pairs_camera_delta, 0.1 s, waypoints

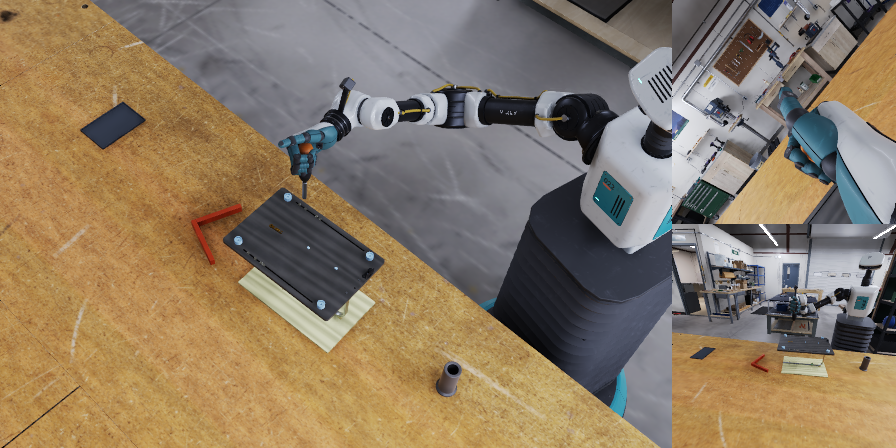R -60 -104 1680, 4 82 -56, -100 0 -8, 0, tips 57 99 78, 22 34 70, 5 32 69, -12 33 70, -28 40 73. Base. Camera 1703, 5 -58 -81

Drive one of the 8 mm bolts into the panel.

position x=-1 y=+1 z=+2 rotation rx=+0.3 ry=-0.1 rz=-0.4 thumb thumb_x=-1 thumb_y=+1 thumb_z=+0 index index_x=+0 index_y=+2 index_z=-4 middle middle_x=+0 middle_y=+3 middle_z=-4 ring ring_x=+0 ring_y=+1 ring_z=-3 little little_x=+0 little_y=+0 little_z=-1 | base forward=+0 left=+0 turn_left=+0.0
